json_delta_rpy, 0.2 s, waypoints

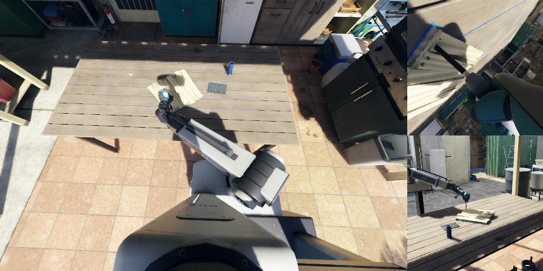R 593 401 147, 85 -49 -17, 44 85 -29, 0, tips 36 64 102, 19 31 73, 5 29 73, -8 26 69, -21 27 68. Base. Camera 6 173 884, 36 1 -93, 3 -100 0

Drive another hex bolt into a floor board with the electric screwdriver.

{"arm": {"position": {"x": 1.2, "y": -0.2, "z": -2.3}, "rotation": {"roll": -0.1, "pitch": 0.5, "yaw": -1.0}, "thumb": {"thumb_x": -2.1, "thumb_y": 1.0, "thumb_z": -0.6}, "index": {"index_x": 0.3, "index_y": 0.8, "index_z": -15.7}, "middle": {"middle_x": 0.0, "middle_y": 0.0, "middle_z": -6.0}, "ring": {"ring_x": -0.3, "ring_y": 3.1, "ring_z": -16.7}, "little": {"little_x": 3.6, "little_y": 0.9, "little_z": -14.6}}, "base": {"forward": -0.1, "left": 0.0, "turn_left": 0.0}}
